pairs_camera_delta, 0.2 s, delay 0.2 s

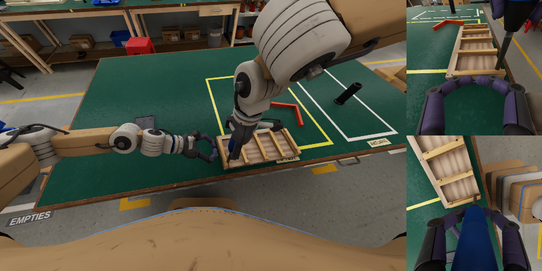R 94 36 420, 0 54 84, -17 83 -53, 24, tips 0 -20 146, 0 21 146. L 52 49 524, 87 12 48, 18 83 -53, 3, tips 0 10 130, 0 -10 131. Base. Head 0 57. Camera 517, 0 -54 -84

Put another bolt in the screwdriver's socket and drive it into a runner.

R: position x=+0 y=+2 z=+4 rotation rx=+0.1 ry=+0.0 rz=+0.0 grip=-15 thumb thumb_x=+0 thumb_y=+27 thumb_z=-14 index index_x=+0 index_y=-39 index_z=-22 | L: position x=+0 y=+0 z=+0 grip=-1 thumb thumb_x=+0 thumb_y=+0 thumb_z=+0 index index_x=+0 index_y=+0 index_z=+0
